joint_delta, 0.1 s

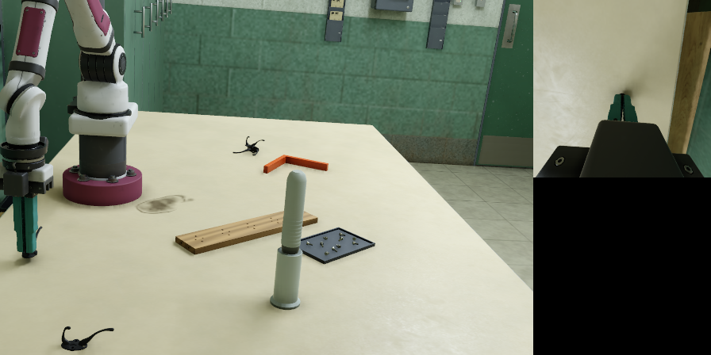R joints 100 37 115 -8 32 -9, -61 -361 794, 0 -1 -100, -99 14 0, 4. Camera 238 -1351 1252, 9 95 -31, 99 -7 8

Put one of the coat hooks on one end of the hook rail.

R461457521496508509496
